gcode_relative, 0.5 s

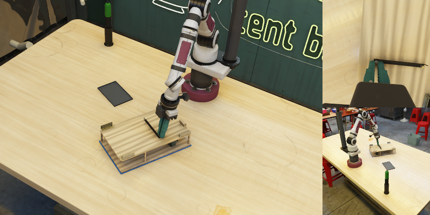R 414 41 85, 13 -8 -99, -45 -89 2, 6. Camera 1498 624 1301, -66 -36 -66, -52 85 5

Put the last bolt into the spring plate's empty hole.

G91 G1 X-0.2 Y0.2 Z-3.1 A0.0 B0.0 C0.0 S23.1
